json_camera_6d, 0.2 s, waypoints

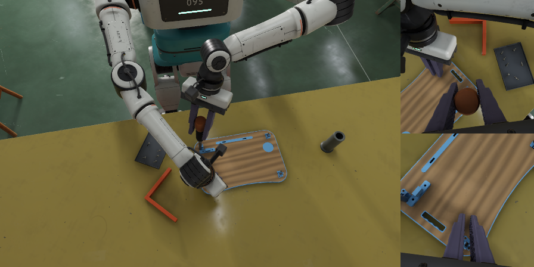R 56 151 866, 26 22 94, 63 70 -34, 10. L -5 -4 775, -15 69 70, -90 -39 19, 35. Base. Camera 871, 0 -44 -90
{"right": {"position": [0.056, 0.151, 0.866], "rotation": [0.730, -0.682, -0.047, 0.630, 0.698, -0.340], "gripper": 0.010}, "left": {"position": [-0.005, -0.004, 0.775], "rotation": [-0.405, 0.606, -0.684, -0.901, -0.391, 0.187], "gripper": 0.035}, "base": [0.000, 0.000, 0.000]}

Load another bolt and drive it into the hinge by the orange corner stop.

{"right": {"position": [0.056, 0.152, 0.870], "rotation": [0.730, -0.682, -0.047, 0.630, 0.698, -0.340], "gripper": 0.010}, "left": {"position": [-0.005, -0.006, 0.768], "rotation": [-0.404, 0.606, -0.685, -0.901, -0.392, 0.185], "gripper": 0.025}, "base": [0.000, 0.000, 0.000]}
